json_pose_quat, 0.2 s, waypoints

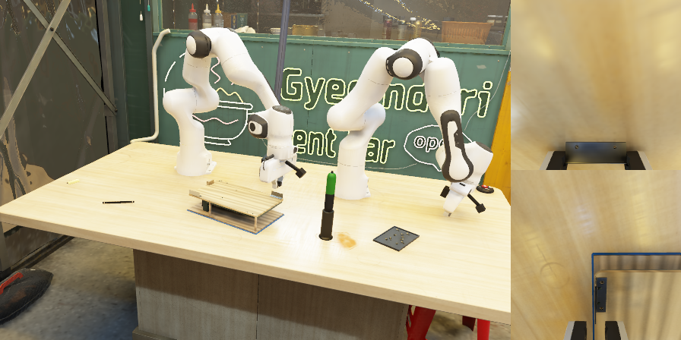R 357 121 119, 0 0 -100, 96 -29 0, 16. L 124 750 16, -8 -25 -97, 95 -30 0, 49. Camera 1814 463 717, -90 -27 -34, -29 96 3
{"right": {"position": [0.357, 0.121, 0.119], "rotation": [0.002, 0.803, 0.596, -0.001], "gripper": 0.016}, "left": {"position": [0.124, 0.750, 0.016], "rotation": [0.078, 0.800, 0.586, -0.107], "gripper": 0.049}}

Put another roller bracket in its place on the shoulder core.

{"left": {"gripper": 0.045}}
